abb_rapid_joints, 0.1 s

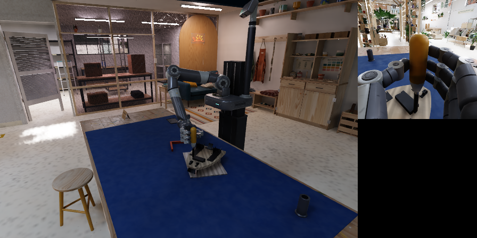R joints 25 73 30 120 78 79 -125, 532 308 205, 35 94 7, 94 -35 0, 28, tips 0 -25 174, 30 26 178, 0 26 178, -30 26 178. Torso joints 820. Base. Camera 1134 1188 690, -47 -82 -33, -86 50 -2
MoveAbsJ [25.1,72.5,30.5,119.6,77.6,78.9,-125.2], vmax, fine, tool0;
g_MoveTo 28.0;
Set_thumb [0.0,-25.4,174.3];
Set_index [30.3,25.8,177.9];
Set_middle [0.0,25.9,177.8];
Set_ring [-30.3,25.7,177.7];
Set_torso [819.7];
Set_base [0.0,0.0,0.0];

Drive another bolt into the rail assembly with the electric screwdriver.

MoveAbsJ [24.9,72.9,30.4,119.2,77.6,78.9,-125.1], vmax, fine, tool0;
g_MoveTo 13.4;
Set_thumb [0.0,-1.7,164.4];
Set_index [30.3,12.6,174.0];
Set_middle [0.0,13.3,174.1];
Set_ring [-30.3,13.6,173.5];
